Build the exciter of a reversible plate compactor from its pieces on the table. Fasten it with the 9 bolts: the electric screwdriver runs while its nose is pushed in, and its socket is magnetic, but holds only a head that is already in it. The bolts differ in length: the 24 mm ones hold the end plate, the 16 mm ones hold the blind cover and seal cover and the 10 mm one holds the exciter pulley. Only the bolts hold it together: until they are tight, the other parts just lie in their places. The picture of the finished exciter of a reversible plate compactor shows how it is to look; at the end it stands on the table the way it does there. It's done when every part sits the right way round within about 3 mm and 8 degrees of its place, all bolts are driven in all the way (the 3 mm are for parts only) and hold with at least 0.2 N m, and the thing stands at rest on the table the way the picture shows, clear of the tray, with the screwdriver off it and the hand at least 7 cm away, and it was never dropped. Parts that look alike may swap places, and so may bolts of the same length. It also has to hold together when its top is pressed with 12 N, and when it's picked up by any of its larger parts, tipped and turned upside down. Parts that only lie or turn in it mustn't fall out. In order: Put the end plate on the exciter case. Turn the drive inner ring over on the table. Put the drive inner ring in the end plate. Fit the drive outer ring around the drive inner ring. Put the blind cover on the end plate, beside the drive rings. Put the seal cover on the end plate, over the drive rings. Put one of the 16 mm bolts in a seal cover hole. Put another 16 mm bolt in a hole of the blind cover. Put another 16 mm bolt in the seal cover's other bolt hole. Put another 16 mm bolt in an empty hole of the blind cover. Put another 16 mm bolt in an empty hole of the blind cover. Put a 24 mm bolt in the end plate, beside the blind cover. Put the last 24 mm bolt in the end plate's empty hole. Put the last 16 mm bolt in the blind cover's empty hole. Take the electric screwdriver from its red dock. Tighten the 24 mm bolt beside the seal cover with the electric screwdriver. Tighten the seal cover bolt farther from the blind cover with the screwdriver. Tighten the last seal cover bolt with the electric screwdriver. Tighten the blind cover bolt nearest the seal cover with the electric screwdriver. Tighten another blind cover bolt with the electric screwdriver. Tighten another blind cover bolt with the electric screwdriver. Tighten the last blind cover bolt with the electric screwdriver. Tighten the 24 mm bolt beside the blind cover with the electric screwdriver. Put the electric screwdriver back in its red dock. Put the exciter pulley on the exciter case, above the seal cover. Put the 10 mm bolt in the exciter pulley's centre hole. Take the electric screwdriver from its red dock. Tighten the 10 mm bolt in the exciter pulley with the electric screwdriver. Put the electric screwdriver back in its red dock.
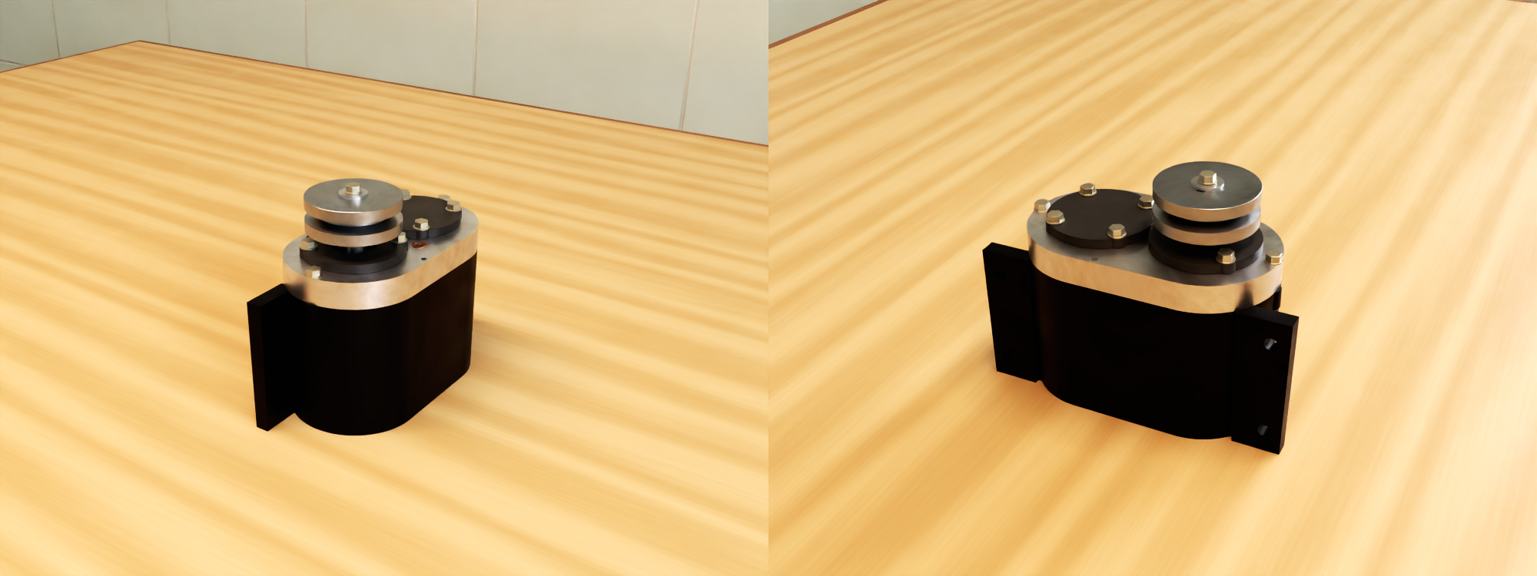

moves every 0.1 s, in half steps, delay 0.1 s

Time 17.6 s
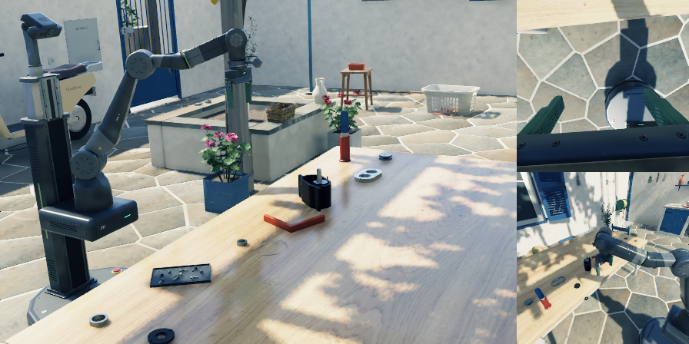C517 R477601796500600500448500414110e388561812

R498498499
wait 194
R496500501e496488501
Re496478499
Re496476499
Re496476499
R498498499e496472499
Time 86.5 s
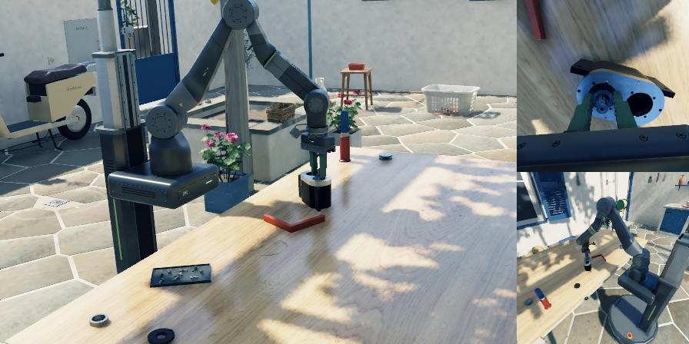C517 R539645713500600499438501579028e484517740

hold
hold
hold
R498496499
hold
hold
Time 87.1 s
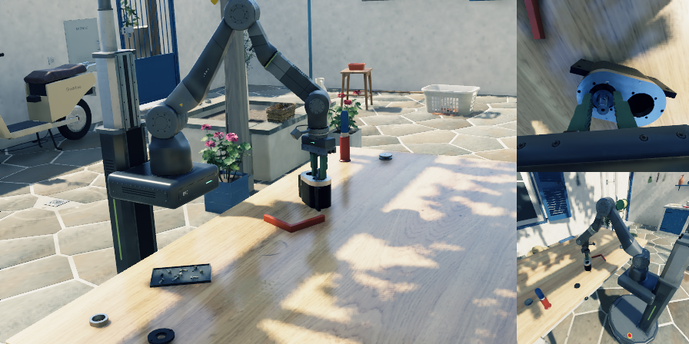C517 R539646713500600500438500579028e484518740

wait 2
R500500500
R500502500
R500504500
R500504500
R500502500499498498514
R500500500499498498509
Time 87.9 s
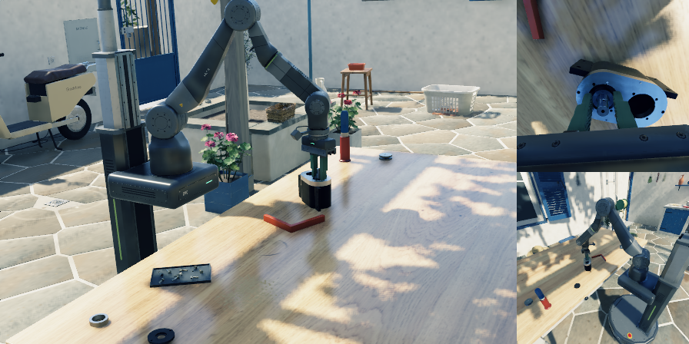C517 R539647713500600499438500578028e485518740

hold
hold
hold
hold
hold
hold
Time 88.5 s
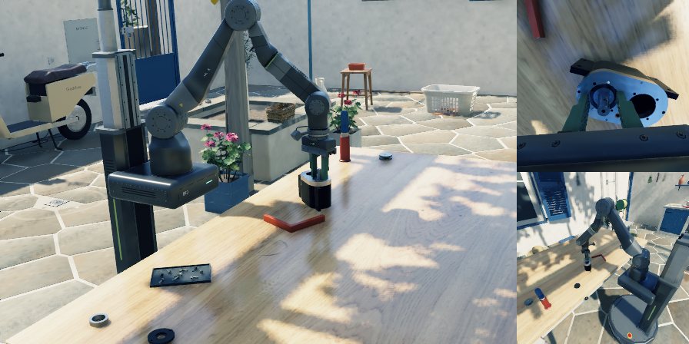C517 R540647713500600499438501578037e485518740

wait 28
R498492501
R498482501
R498468501
R498456501
R498452501
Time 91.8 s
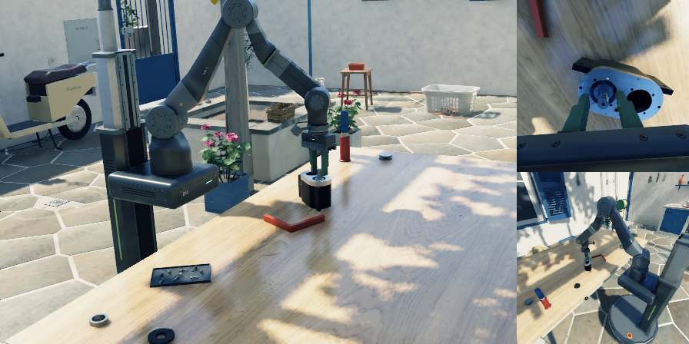C517 R540641713500600499438501578037e481515741

R498454499
R498464499
R498472499
R496484499
R498492499
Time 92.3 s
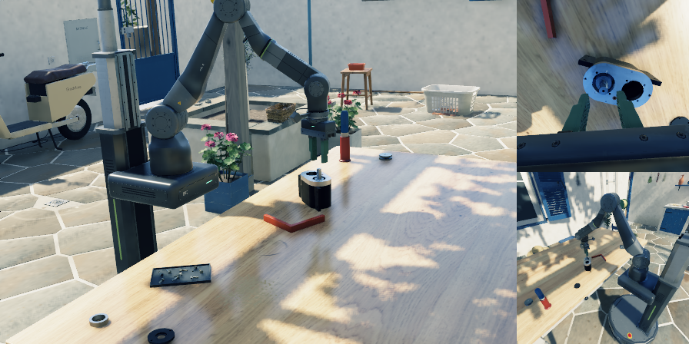C517 R539632713500600499438501578037e476512742

R498498501
hold
hold
hold
B500497500
B500488500
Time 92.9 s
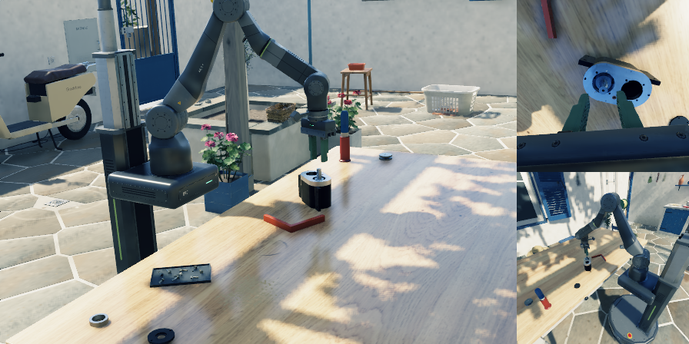C517 R539632713500600499438501578037e476512741

B501475500
B501463500
B501452500
B501444501
B502439501
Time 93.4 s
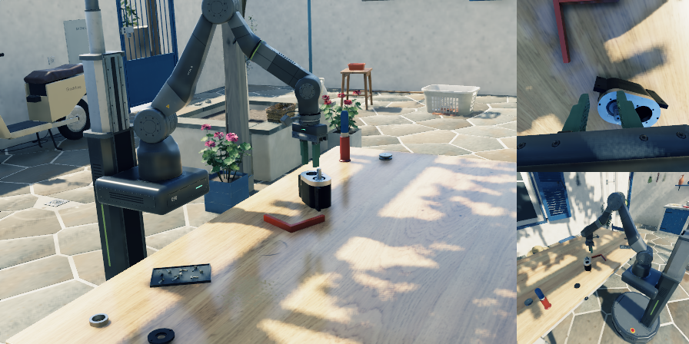C517 R528632695500600499438501578037e465512723

B502437501
B502438500
B501442500
B501449500
B501457501
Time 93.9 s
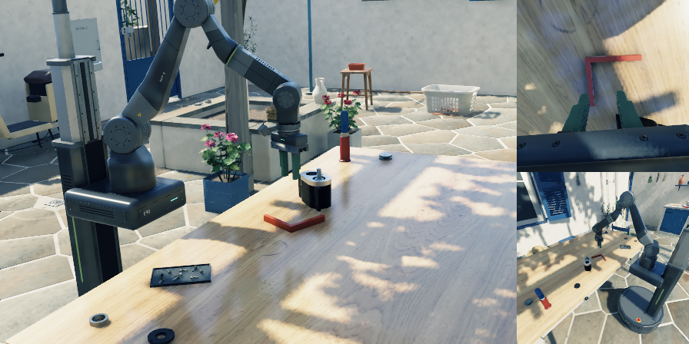C517 R513632669500600499437501578037e452512700

B501468500
B500481500
hold
hold
hold
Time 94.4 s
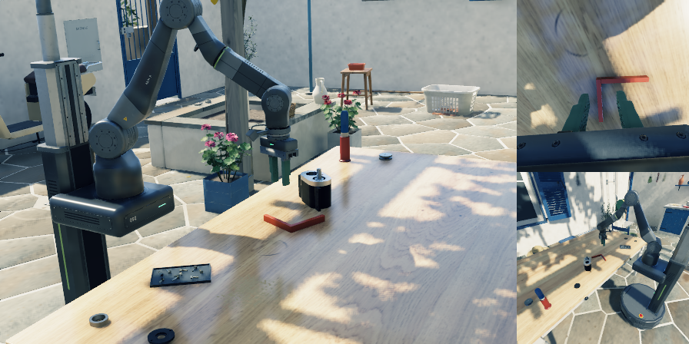C517 R507632660500600499437501578037e444512688

hold
hold
hold
hold
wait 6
R496486499
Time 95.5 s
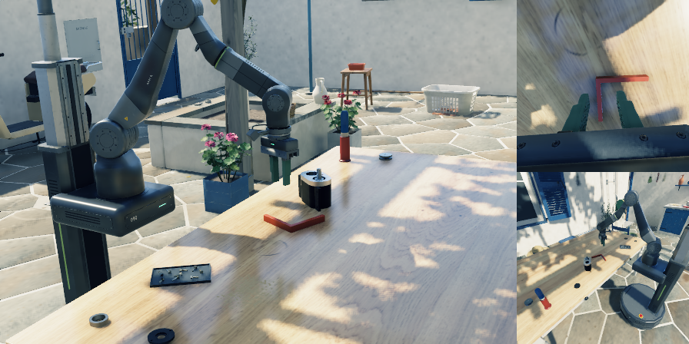C517 R507632660500600499437501578037e444512688

R496472499500500500518
R487462491500502500500
R480462479
R463474463500506500500
R448492446500508500500
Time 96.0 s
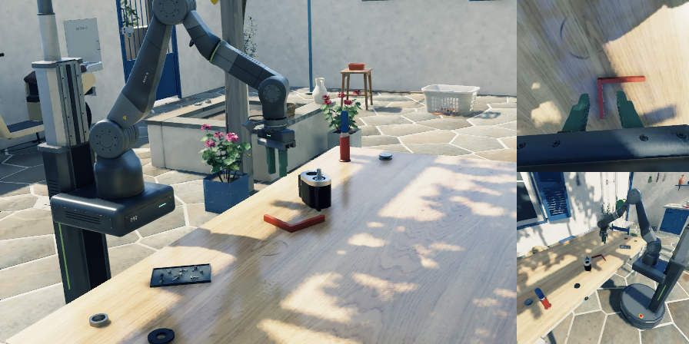C517 R504625656500600499438501579040e439509688

R436502433500510500500
R428508427500510500500
R425508423500510500500
R427510423500510500500
R427512423500512500500
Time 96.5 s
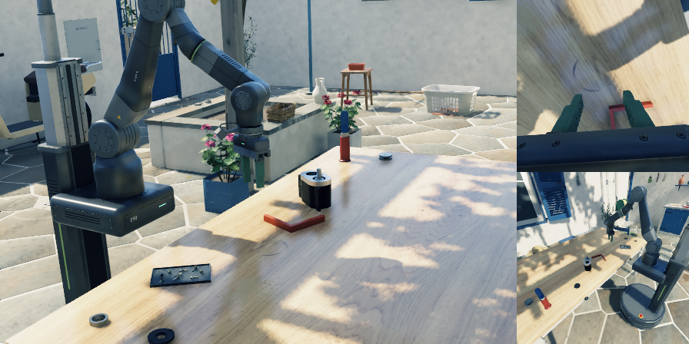C517 R486626637501600500446500584055e432506680

R427514423498512501500
R429512422498510501500
R433512423500510500500
R433514423501510502500
R431516424499510502500
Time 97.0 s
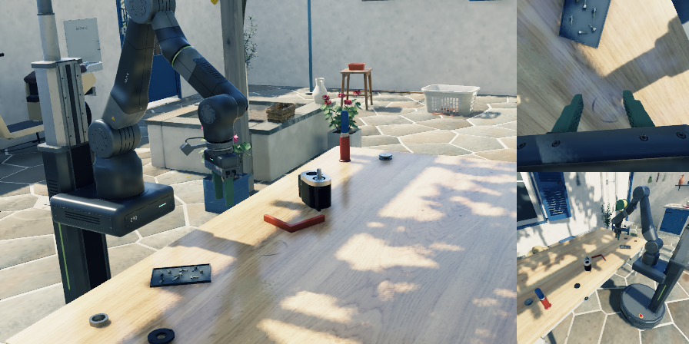C517 R466631614500600500456500590055e426507666

R429516424498510501500
R429514424498512501500
R430518426498512501500
R431522430500510500500
R431522430500510500500
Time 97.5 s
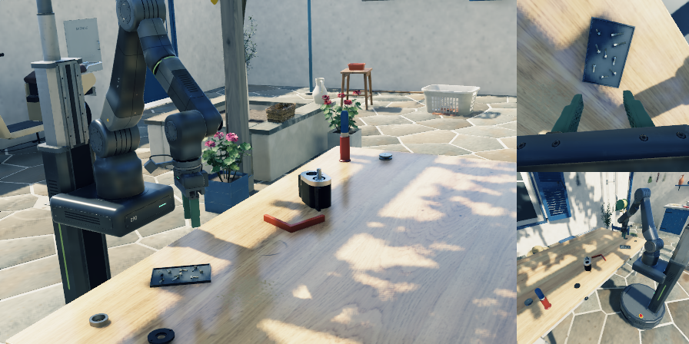C517 R449635595500600500464500593055e422509656

R430518426498510501500
R430520426498510501500
R433524429498510501500
R435526429500512500500
R435528429500512500500
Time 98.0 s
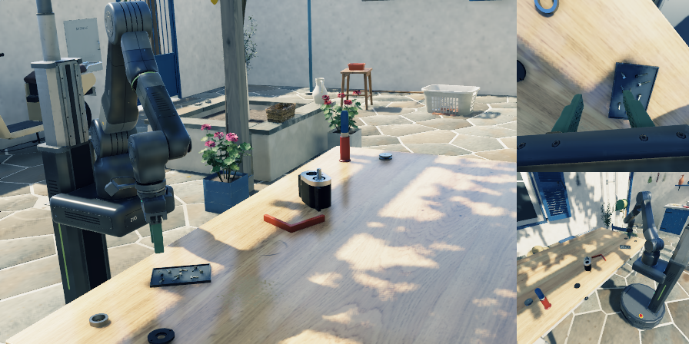C517 R430642575500600500473500596055e416516640

R433526429498510501500
R431522430498510501500
R431522430498510501500
R433524431498510501500
R442524439500508500500
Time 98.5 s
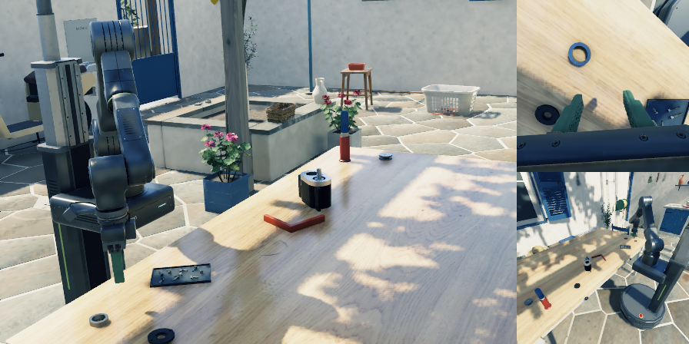C517 R410650554501600500484500599055e407528622

R451526449500508500500
R467534470
R484544488498502501500
R493542498
R496532501
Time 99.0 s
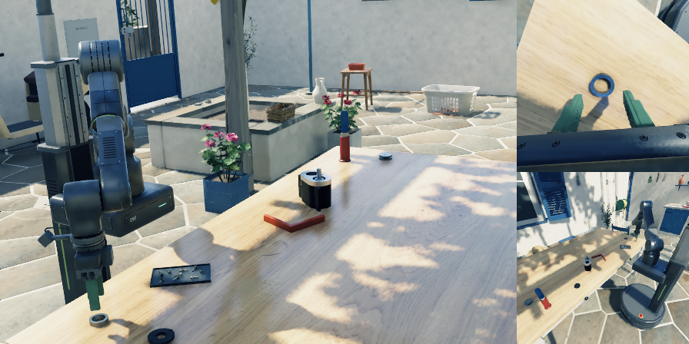C517 R402659546501600500488500599055e403536615

R499518502
hold
hold
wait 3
R501500502
R499512502
